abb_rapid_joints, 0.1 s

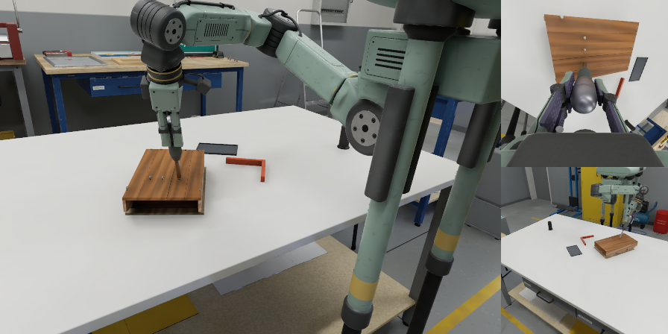R joints 0 113 -79 113 101 -111 51, 522 321 214, 36 -22 -91, 79 -44 42, 33. Torso joints 616. Base. Camera -174 598 460, 75 -53 -40, -56 -83 5
MoveAbsJ [0.2,112.9,-79.5,112.7,100.5,-110.5,51.3], vmax, fine, tool0;
g_MoveTo 33.2;
Set_torso [615.6];
Set_base [0.0,0.0,0.0];

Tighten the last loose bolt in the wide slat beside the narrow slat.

MoveAbsJ [2.8,111.4,-76.3,109.2,101.6,-110.0,46.5], vmax, fine, tool0;
g_MoveTo 14.9;
Set_base [-0.1,0.2,0.0];
